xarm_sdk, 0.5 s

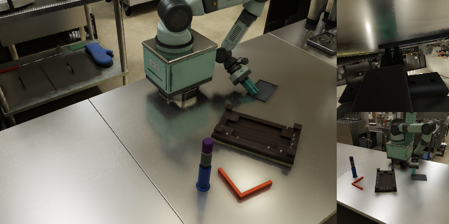R 234 255 21, 81 22 -54, -26 97 0, 7. Camera 972 -709 882, -63 42 -65, 56 83 0
arm.set_servo_cartesian([233.7, 255.0, 21.3, 180.0, 57.3, -165.1])
arm.set_gripper_position(61)

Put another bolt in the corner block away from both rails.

arm.set_servo_cartesian([234.0, 254.9, 27.6, 180.2, 56.7, -166.1])
arm.set_gripper_position(2)
